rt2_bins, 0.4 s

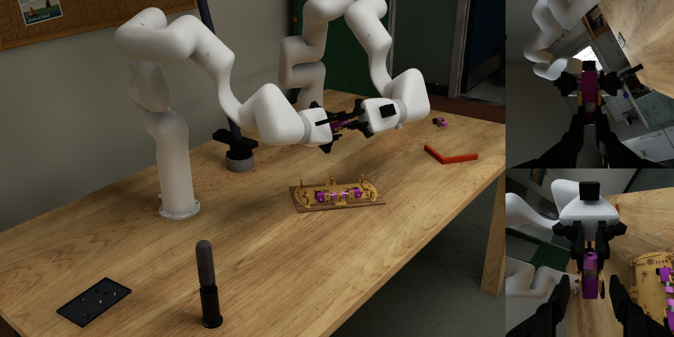R 399 -15 247, -1 96 -27, 50 -23 -83, 55. L 443 21 263, -30 -95 7, 50 -22 -84, 14. Camera 1227 -1187 815, -63 64 -44, 73 68 -6

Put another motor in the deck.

0 129 128 128 128 128 128 211 128 128 128 128 128 128 255
